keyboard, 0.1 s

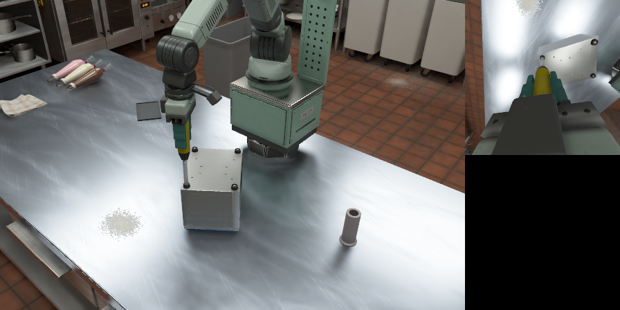R -123 591 930, -1 100 0, 17 0 98, 32. Camera 892, 0 57 82, 100 0 0

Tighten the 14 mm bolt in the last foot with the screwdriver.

> a1 r5 x32
